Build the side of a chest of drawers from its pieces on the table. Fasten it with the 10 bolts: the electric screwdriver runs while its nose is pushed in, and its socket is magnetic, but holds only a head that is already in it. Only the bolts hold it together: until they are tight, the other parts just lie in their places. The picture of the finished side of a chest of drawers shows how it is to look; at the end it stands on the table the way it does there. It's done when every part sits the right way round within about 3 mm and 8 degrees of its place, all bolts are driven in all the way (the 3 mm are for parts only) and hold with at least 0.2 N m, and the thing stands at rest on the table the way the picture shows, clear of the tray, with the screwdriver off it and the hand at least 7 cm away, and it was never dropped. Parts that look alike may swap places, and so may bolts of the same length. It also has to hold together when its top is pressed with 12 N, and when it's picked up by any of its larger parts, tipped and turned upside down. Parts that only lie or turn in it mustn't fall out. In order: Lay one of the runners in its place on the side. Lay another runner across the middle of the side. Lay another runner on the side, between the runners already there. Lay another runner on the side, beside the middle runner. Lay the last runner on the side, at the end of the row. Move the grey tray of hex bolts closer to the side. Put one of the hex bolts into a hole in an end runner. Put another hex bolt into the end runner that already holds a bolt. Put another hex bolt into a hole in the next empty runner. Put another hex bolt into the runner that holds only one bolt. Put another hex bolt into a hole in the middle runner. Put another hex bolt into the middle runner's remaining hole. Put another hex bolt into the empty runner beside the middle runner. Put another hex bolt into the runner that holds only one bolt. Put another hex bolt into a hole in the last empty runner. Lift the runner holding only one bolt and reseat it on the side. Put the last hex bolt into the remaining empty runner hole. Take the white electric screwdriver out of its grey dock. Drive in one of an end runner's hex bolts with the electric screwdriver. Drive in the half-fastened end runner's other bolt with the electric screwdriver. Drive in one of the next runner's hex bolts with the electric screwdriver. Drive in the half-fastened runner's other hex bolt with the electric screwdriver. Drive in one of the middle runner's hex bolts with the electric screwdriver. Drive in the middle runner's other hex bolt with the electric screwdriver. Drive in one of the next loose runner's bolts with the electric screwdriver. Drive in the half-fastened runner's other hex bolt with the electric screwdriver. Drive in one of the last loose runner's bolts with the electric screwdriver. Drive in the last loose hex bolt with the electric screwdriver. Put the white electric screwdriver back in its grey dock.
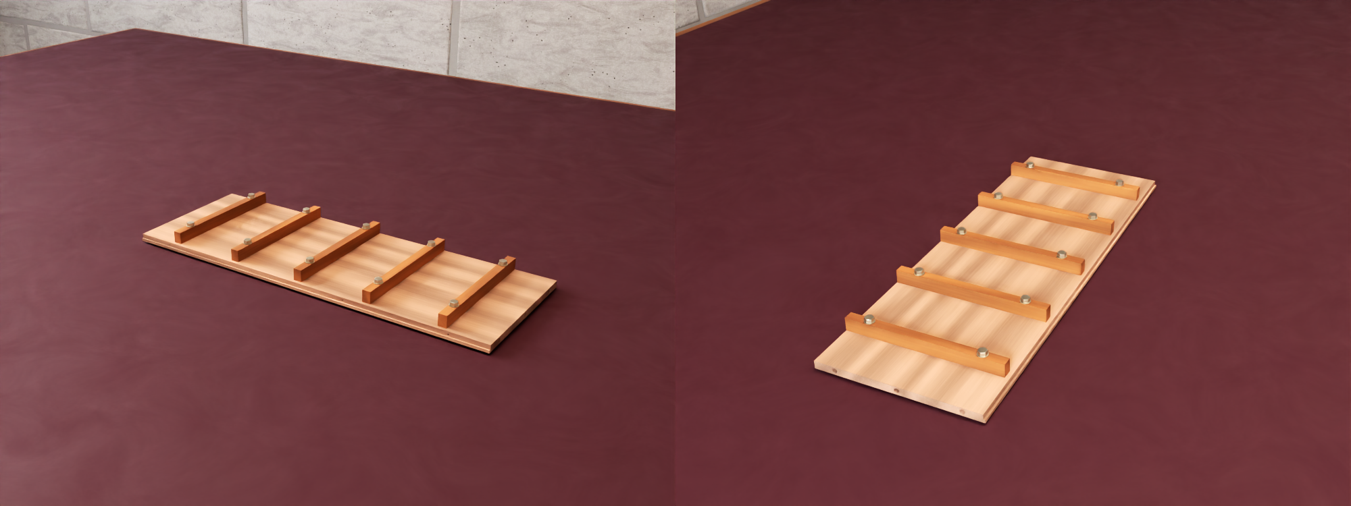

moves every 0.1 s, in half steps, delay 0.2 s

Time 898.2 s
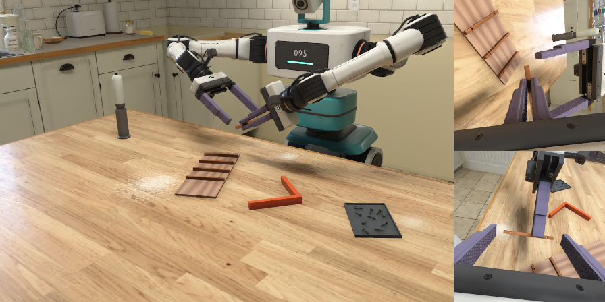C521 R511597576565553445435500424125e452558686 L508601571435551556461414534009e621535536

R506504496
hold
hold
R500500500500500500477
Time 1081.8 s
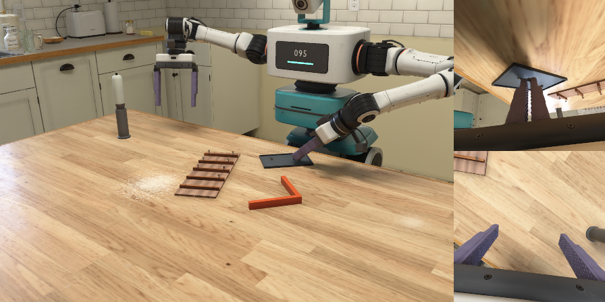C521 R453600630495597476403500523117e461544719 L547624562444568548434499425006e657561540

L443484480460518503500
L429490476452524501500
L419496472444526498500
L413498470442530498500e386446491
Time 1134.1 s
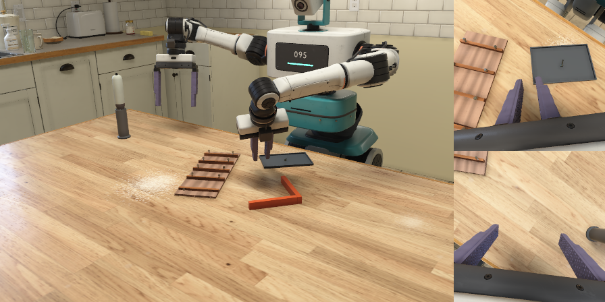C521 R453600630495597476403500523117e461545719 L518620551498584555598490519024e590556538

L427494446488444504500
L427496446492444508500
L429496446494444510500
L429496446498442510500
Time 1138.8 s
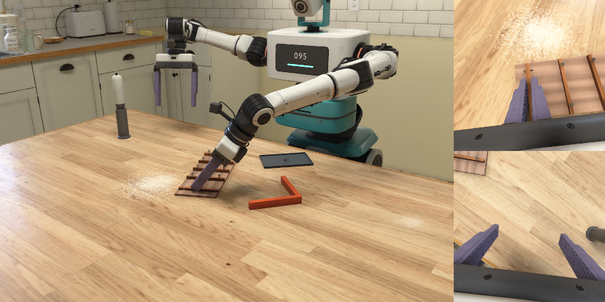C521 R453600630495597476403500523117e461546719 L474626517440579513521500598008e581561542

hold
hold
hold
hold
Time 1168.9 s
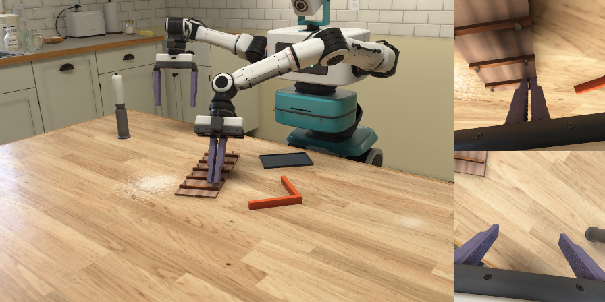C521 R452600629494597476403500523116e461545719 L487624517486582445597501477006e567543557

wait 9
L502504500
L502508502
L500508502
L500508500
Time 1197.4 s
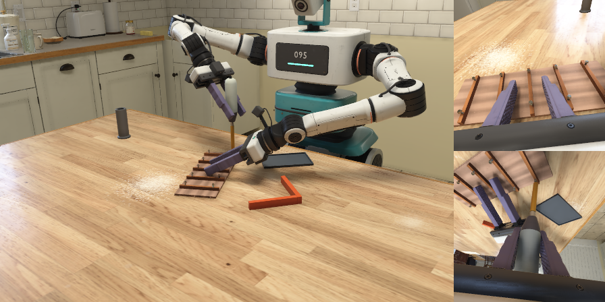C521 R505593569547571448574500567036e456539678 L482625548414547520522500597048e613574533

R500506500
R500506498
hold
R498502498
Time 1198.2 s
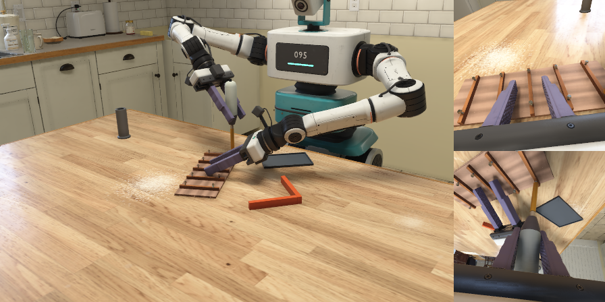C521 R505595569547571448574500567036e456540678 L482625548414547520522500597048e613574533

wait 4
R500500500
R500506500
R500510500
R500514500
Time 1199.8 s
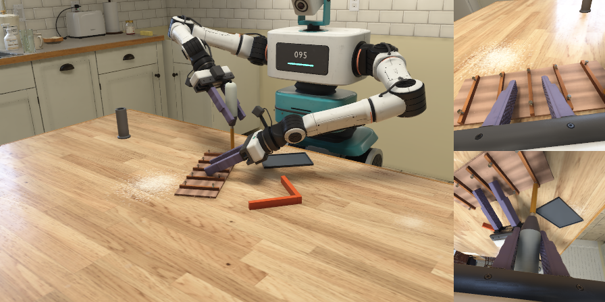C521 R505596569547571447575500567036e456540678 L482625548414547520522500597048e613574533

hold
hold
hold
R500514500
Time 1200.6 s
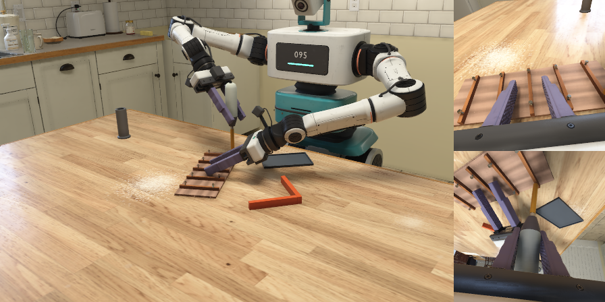C521 R505596569547571447575500567036e456540678 L482625548414547520522500597048e613574533

hold
R500512498
hold
hold
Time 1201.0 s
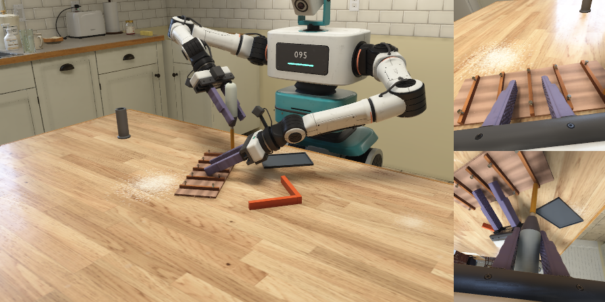C521 R505596569547571447575500567036e456540677 L482625548414547520522500597048e613574533

R500512500
hold
R498512500
hold
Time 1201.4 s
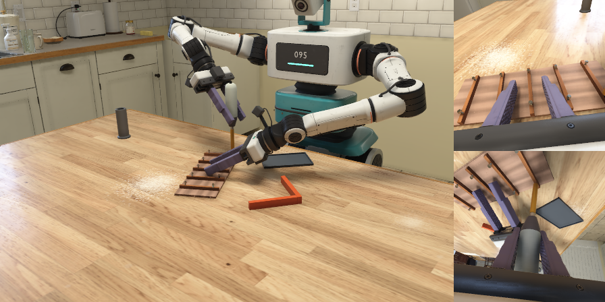C521 R505597569547571448575500567036e456540677 L482625548414547520522500597048e613574533

hold
R500512500
hold
hold
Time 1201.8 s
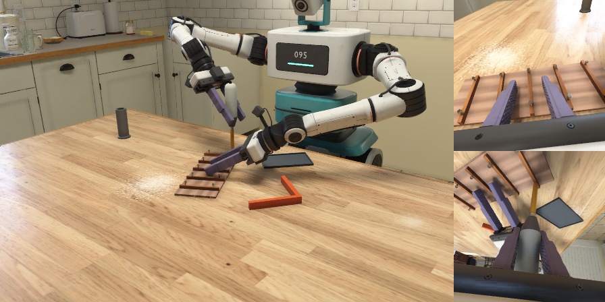C521 R505597569547571447575500567036e456540677 L482625548414547520522500597048e613574533

R500512498
hold
R500512500
hold
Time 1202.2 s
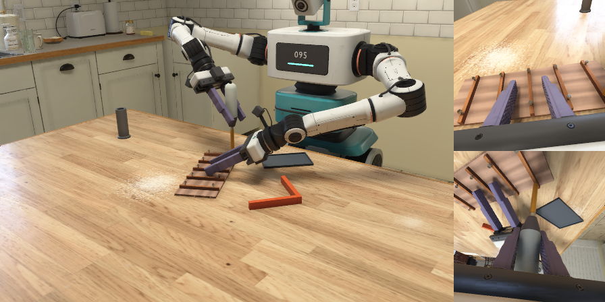C521 R505597569547571448575500567036e456540677 L482625548414547520522500597048e613574533

R498512500
hold
hold
R500512500
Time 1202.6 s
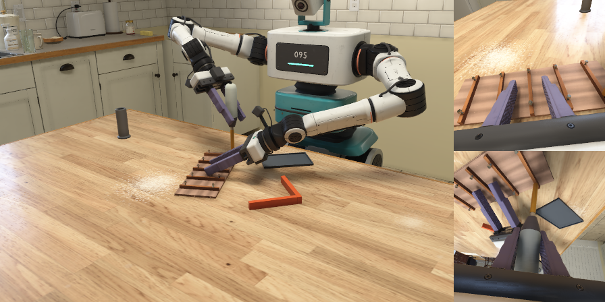C521 R505597569547571447575500567036e456540677 L482625548414547520522500597048e613574533

hold
R500512500
hold
hold
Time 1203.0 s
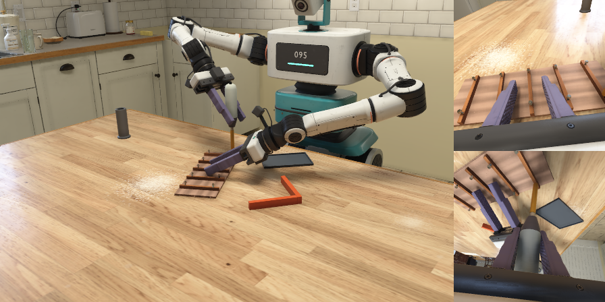C521 R505597569547571447575500567036e456540677 L482625548414547520522500597048e613574533

R500514500
hold
hold
hold
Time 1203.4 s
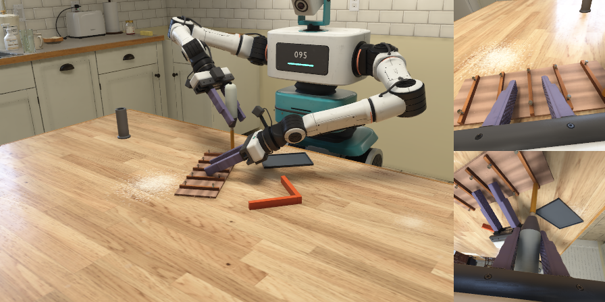C521 R505597569547571447575500567036e456540677 L482625548414547520522500597048e613574533

hold
hold
hold
hold
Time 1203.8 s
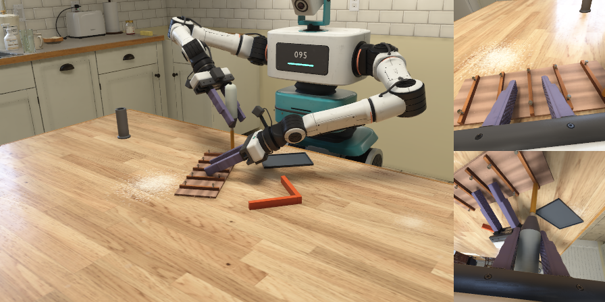C521 R505597569547571447575500567036e456541677 L482625548414547520522500597048e613574533

hold
hold
hold
hold
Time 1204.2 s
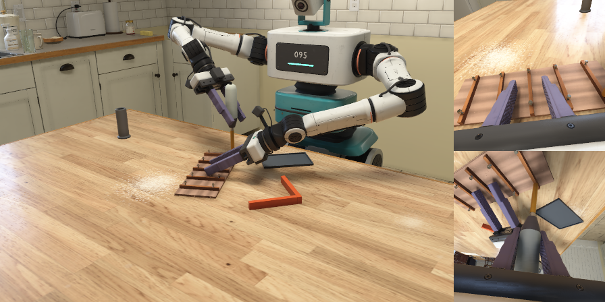C521 R505597569547571447575500567035e456541677 L482625548414547520522500597048e613574533

hold
hold
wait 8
R500506500
R500500500
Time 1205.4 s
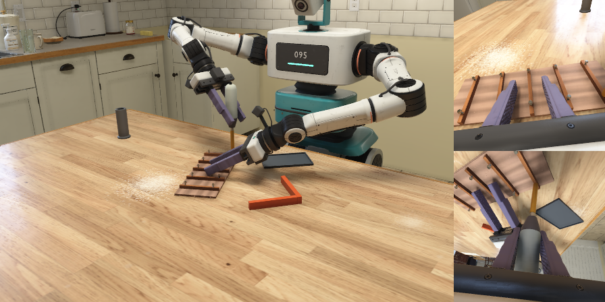C521 R505597569547571447575500567035e456541677 L482625548414547520522500597048e613574533

R500496500
R500492500
R500486500
R500480500
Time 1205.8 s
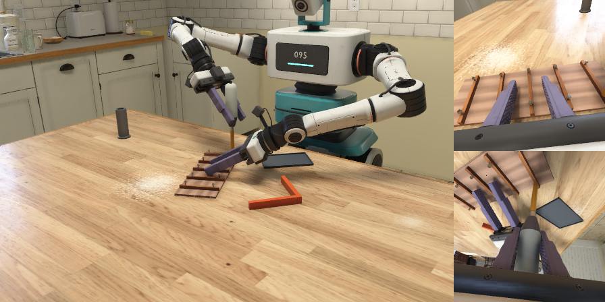C521 R505597569547571448574500567035e456540677 L482625548414547520522500597048e613574532

R498486498
R494490500
R488490502500502500500
R480488501500508500500
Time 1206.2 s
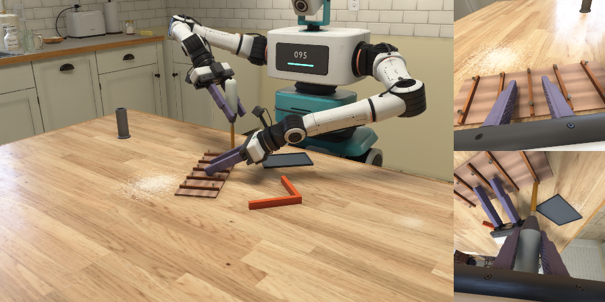C521 R505593569547571448574500567035e456539678 L482625548414547520522500597048e613574533

R468488505500512500500
R456488509500516500500
R448492511500520500500
R444498510500520500500
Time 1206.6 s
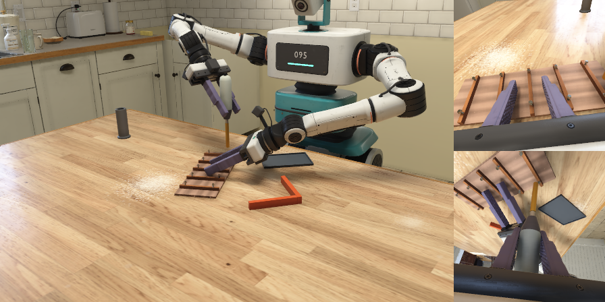C521 R499591570543571445579500561035e456538681 L482625548414547520522500597048e613574533

R450504511500518500500
R458506509500516500500
R472508505500512500500
R482510502500506500500
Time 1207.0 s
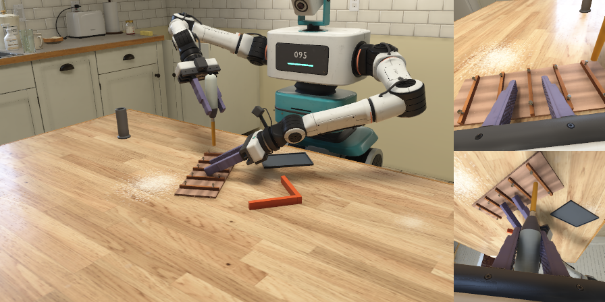C521 R488591572535571439587500549035e456538688 L482625548414547520522500597048e613574532

R490508500
R496506500
hold
hold
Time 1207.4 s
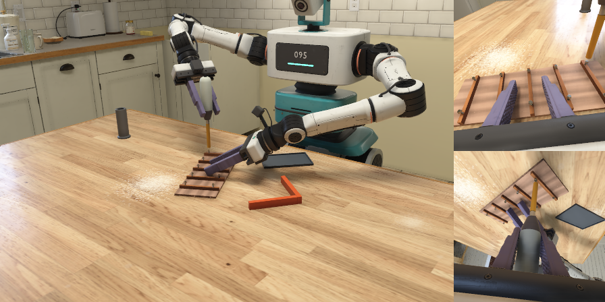C521 R485592573532571437589500546035e456539691 L482625548414547520522500597048e613574533

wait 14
R498502498
R498506498
R498508500
R498506500
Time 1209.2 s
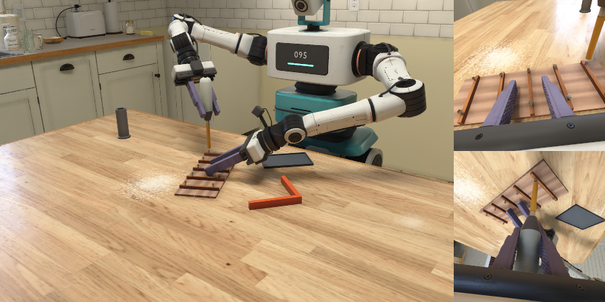C521 R485593573532571437589500546035e456539691 L482625548414547520522500597048e613574533

R498506500
R498506498
R498504498
R500506498
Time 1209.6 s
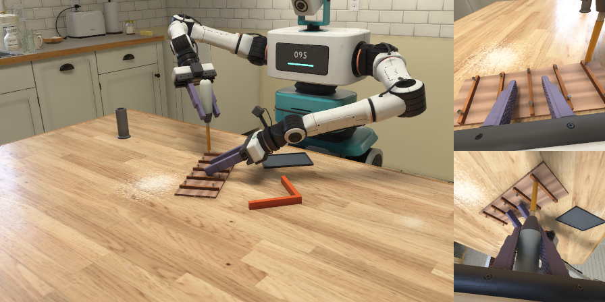C521 R485594573532571437589500546035e456539690 L482625548414547520522500597048e613574533

R500504498
R500506496
hold
R498504498
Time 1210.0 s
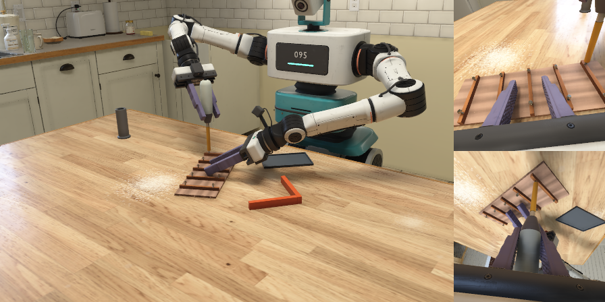C521 R485595573532571437589500546035e456539690 L482625548414547520522500597048e613574533

hold
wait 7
R500508498
R500512496
R500514498
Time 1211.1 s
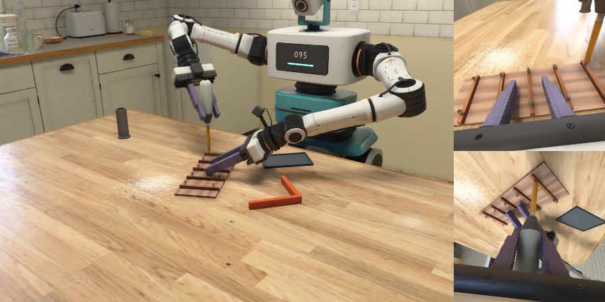C521 R485595573532571437589500546035e456539690 L482625548414547520522500597048e613574533

R498514498
hold
hold
hold
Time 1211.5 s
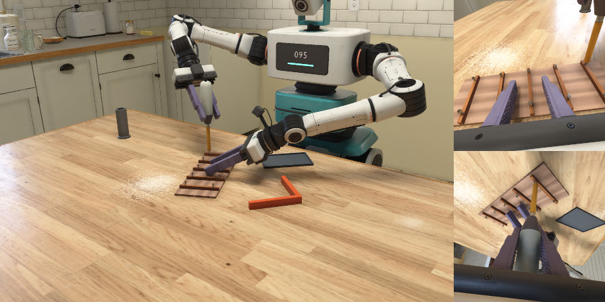C521 R485596573532571437589500546035e456540690 L482625548414547520522500597048e613574533

hold
hold
R500508498
R498500498
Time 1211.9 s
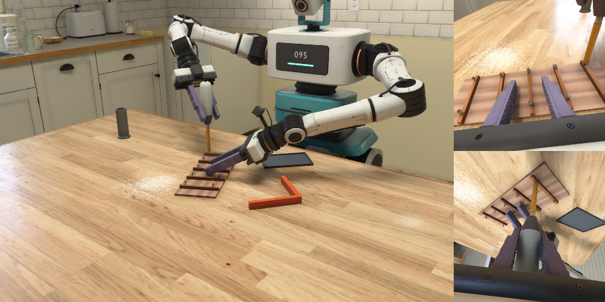C521 R485596572532571437589500546035e456540690 L482625548414547520522500597048e613574533

R498496498
hold
hold
hold
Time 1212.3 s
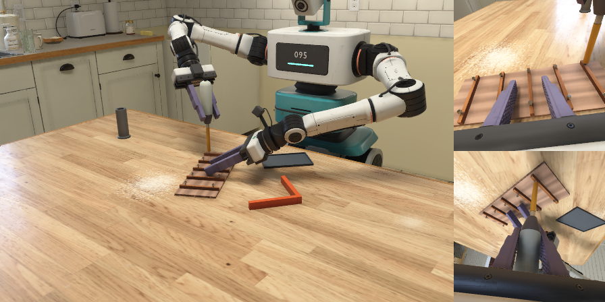C521 R485595572532571437589500546035e456540690 L482625548414547520522500597048e613574532

hold
hold
hold
hold
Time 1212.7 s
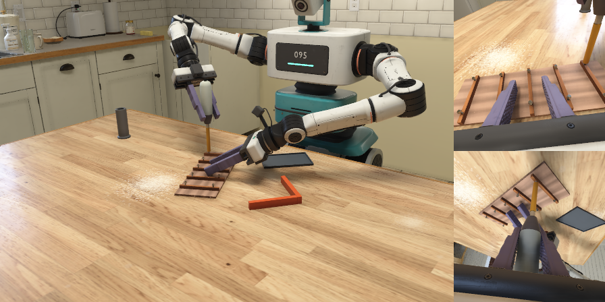C521 R485595572532571437589500546035e456540690 L482625548414547520522500597048e613574532

R500502500
R500506500
R500510500
R498516500
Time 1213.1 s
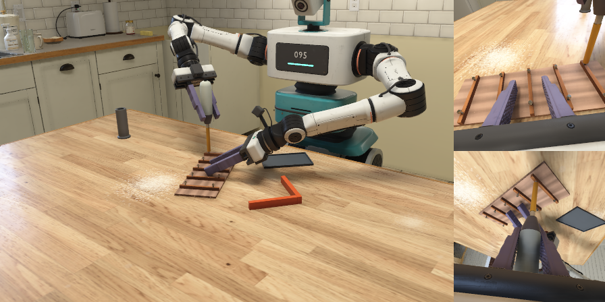C521 R485595572532571437589500546035e456540690 L482625548414547520522500597048e613574533

R498516500
R500514500
hold
hold
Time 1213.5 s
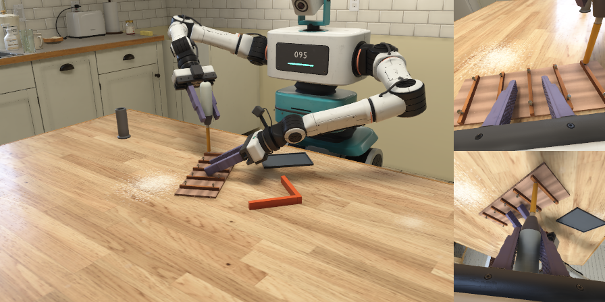C521 R485596572532571437589500546035e455540690 L482625548414547520522500597048e613574533

hold
R498512498
R500514498
hold
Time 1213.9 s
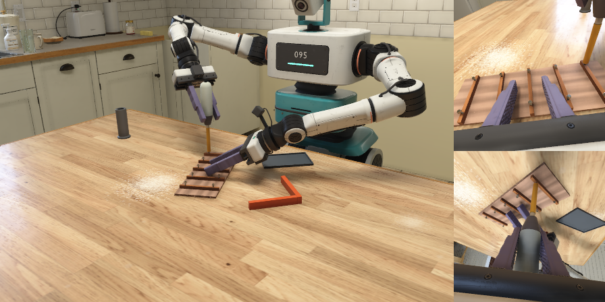C521 R485596573532570437589501546035e455540690 L482625548414547520522500597048e613574533

hold
hold
hold
R498512500
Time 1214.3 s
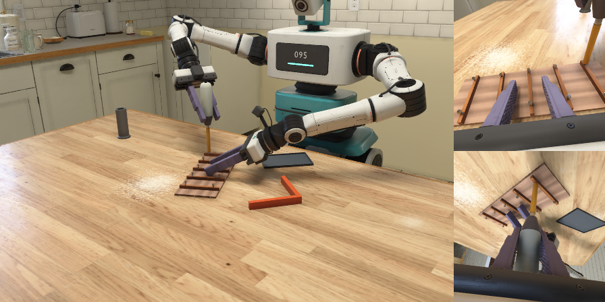C521 R485596572532571437589501546035e455540690 L482625548414547520522500597048e613574533

hold
hold
hold
R500514498
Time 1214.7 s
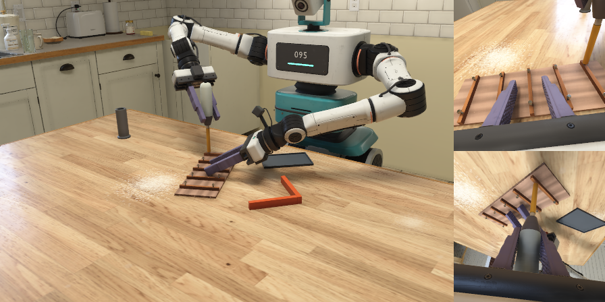C521 R485596572532570437589501546035e455540690 L482625548414547520522500597048e613574533

hold
hold
hold
hold
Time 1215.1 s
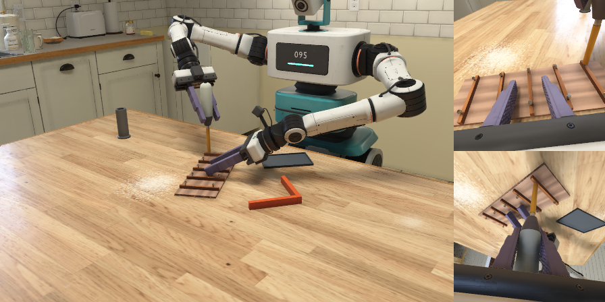C521 R485597572532571437589500546035e455540690 L482625548414547520522500597048e613574533

hold
R498514500
hold
hold
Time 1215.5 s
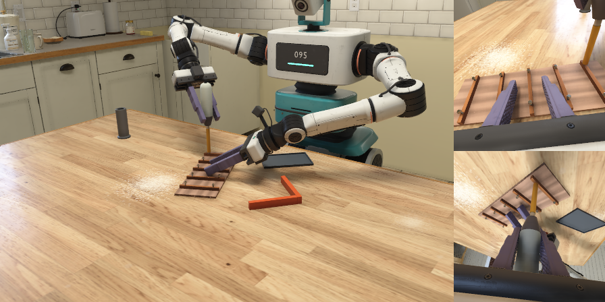C521 R485597572532571437589501546035e455540690 L482625548414547520522500597048e613574533

R500514498
hold
hold
hold
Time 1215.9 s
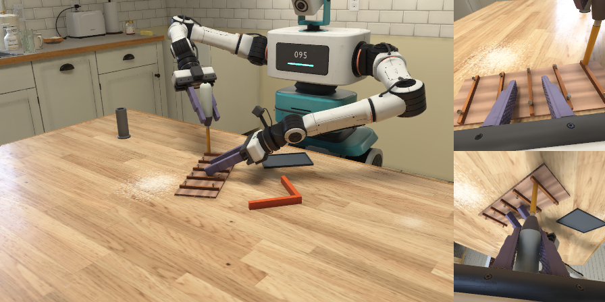C521 R485597572532571437589500545035e455540690 L482625548414547520522500597048e613574533

hold
hold
hold
hold
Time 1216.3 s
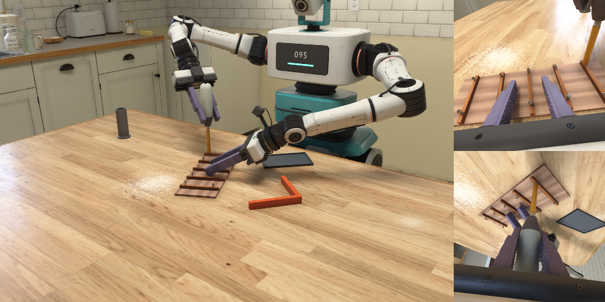C521 R485597572532571437589500546035e455540689 L482625548414547520522500597048e613574533

R500514500
hold
hold
hold
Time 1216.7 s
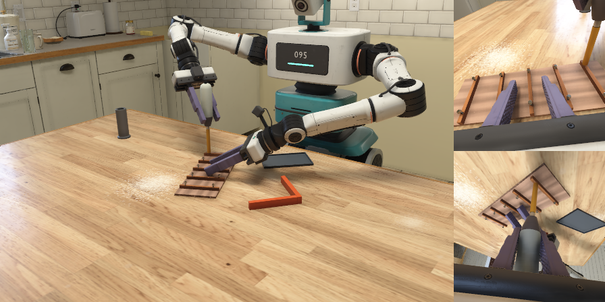C521 R485597572532571437589501546035e455540690 L482625548414547520522500597048e613574533

R498514500
hold
hold
hold
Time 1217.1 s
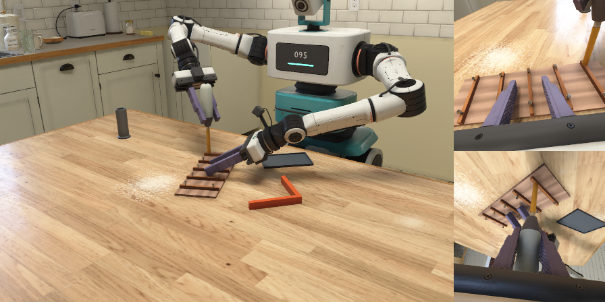C521 R485597572532570437589501546035e455541690 L482625548414547520522500597048e613574533

hold
hold
hold
hold
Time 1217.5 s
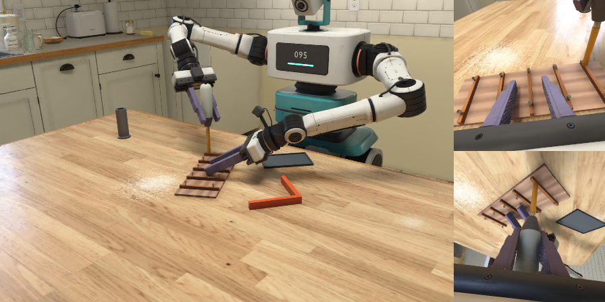C521 R485597572533570437588501547035e455541689 L482625548414547520522500597048e613574533

hold
hold
hold
hold
